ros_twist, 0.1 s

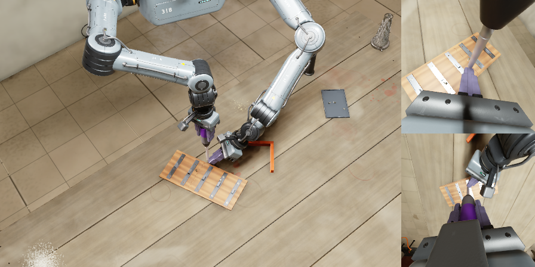R 443 -58 250, 0 0 -100, 79 61 0, 33. L 446 -42 77, -7 -71 -70, -100 9 0, 0. Base. Camera 1356 -250 1563, -57 11 -81, 28 96 -7

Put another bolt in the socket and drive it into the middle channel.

right_twist: {linear: {x: 0.000, y: 0.000, z: 0.000}, angular: {x: 0.01, y: 0.00, z: -1.87}}
right_gripper: {position: 0.000}
left_twist: {linear: {x: 0.005, y: -0.001, z: -0.001}, angular: {x: 0.00, y: 0.00, z: 0.00}}
left_gripper: {position: 0.000}
cmd_vel: {linear: {x: 0.000, y: 0.000}, angular: {z: 0.00}}
